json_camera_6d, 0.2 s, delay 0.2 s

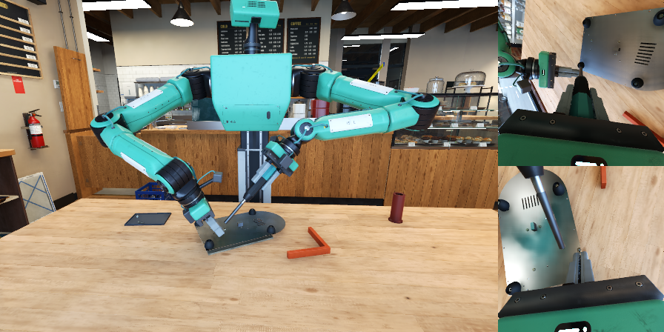R -87 188 695, 50 78 37, 33 22 -92, 2. L 33 51 734, -65 76 -5, 68 61 40, 28. Base. Camera 431, -1 -97 -24
{"right": {"position": [-0.087, 0.188, 0.695], "rotation": [0.798, -0.584, 0.147, 0.331, 0.222, -0.917], "gripper": 0.002}, "left": {"position": [0.033, 0.051, 0.734], "rotation": [-0.336, -0.231, 0.913, 0.679, 0.613, 0.404], "gripper": 0.028}, "base": [0.000, 0.000, 0.000]}

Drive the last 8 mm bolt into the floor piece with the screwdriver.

{"right": {"position": [-0.088, 0.185, 0.702], "rotation": [0.798, -0.584, 0.147, 0.331, 0.222, -0.917], "gripper": 0.000}, "left": {"position": [0.033, 0.050, 0.734], "rotation": [-0.336, -0.230, 0.913, 0.677, 0.615, 0.404], "gripper": 0.000}, "base": [0.000, 0.000, 0.000]}
